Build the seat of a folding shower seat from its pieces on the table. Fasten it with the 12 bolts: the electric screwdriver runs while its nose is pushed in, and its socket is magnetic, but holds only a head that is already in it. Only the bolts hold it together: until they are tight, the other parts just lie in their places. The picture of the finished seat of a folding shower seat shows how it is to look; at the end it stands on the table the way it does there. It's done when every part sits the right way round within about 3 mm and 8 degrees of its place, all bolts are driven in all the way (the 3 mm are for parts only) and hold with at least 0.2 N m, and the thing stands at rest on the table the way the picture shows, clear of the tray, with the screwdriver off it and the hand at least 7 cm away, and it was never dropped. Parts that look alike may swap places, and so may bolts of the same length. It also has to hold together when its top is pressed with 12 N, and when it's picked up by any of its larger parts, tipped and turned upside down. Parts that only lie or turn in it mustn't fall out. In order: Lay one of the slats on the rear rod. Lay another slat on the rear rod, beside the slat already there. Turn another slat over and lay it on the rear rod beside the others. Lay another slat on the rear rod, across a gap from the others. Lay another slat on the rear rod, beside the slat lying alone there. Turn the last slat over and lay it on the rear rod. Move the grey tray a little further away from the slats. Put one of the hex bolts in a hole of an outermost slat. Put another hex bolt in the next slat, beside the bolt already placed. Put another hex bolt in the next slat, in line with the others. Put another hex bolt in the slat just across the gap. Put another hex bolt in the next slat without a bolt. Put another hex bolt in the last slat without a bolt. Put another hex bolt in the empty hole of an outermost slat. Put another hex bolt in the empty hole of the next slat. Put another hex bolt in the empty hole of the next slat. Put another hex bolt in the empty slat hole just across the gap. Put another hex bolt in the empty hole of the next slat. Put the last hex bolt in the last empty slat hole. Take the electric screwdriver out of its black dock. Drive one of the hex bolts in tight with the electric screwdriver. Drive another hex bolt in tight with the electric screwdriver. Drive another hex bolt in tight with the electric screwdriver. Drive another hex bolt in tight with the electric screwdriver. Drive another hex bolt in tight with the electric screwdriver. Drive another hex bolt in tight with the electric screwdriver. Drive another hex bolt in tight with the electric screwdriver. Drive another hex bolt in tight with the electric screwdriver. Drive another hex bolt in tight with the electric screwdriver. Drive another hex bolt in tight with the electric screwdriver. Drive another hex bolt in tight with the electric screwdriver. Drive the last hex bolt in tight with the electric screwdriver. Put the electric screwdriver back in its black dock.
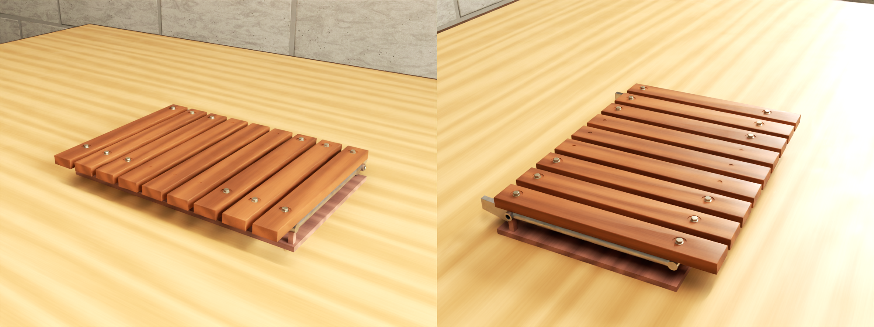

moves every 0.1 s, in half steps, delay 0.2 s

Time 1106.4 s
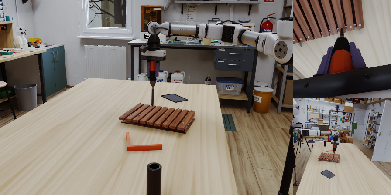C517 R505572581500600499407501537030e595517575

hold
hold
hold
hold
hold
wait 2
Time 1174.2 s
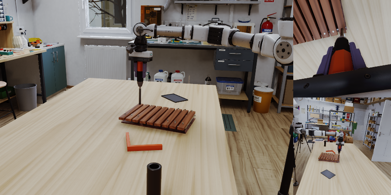C517 R489574587500600500407500538030e577519566

hold
hold
hold
hold
hold
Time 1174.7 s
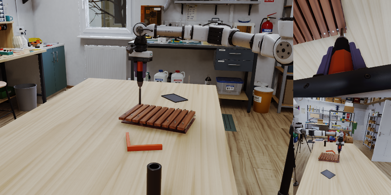C517 R489574587500600500407500538030e577519566

hold
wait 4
R500504500
R500500500
R499496502
R500492500
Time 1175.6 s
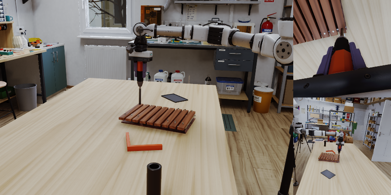C517 R489574587500600500407500538030e577519566

R498482499
R498472493
R493470475
R486478455
R471486434
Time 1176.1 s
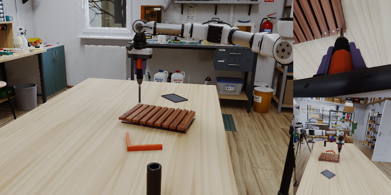C517 R488569584500600500407500538030e577516566

R461490417
R458496405
R462498403
R464498407
R469494418
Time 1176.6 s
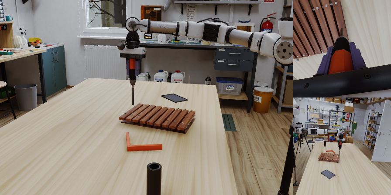C517 R479568563500600500407500538030e569515560

R479494440
R489494465
R495496486
hold
hold
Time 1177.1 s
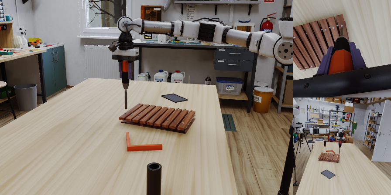C517 R474567549500600500407500538030e564515555

hold
hold
hold
hold
R501498498
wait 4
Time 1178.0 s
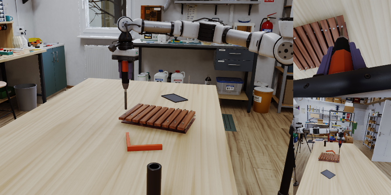C517 R474567549500600500407500538030e564515555

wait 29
R500498500
R498500499
R498504496
R498506493
R499506494
R501506498
R502506501
R500508500
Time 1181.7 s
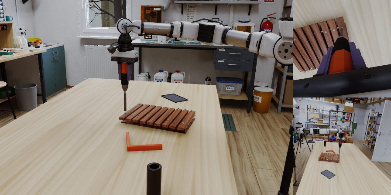C517 R473569548500600500407500538030e563516555

R500508500
R500508500
R500504500
hold
R498500499
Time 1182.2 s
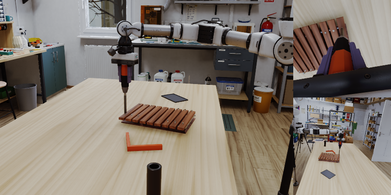C517 R473571548500600500407500538030e563517555

R497500500
hold
hold
R501500498
hold
